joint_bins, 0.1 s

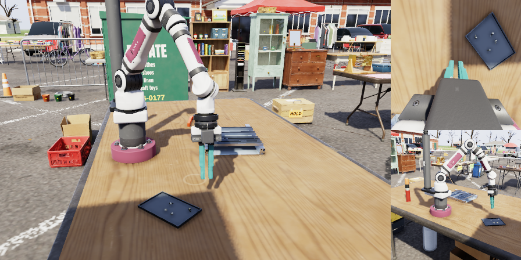R joints 55 34 112 -21 32 43, 213 -349 69, -1 -17 -99, -100 8 0, 10. Camera 49 -1078 455, 17 93 -32, 98 -18 0

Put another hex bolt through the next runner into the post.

138 133 123 132 126 116 32
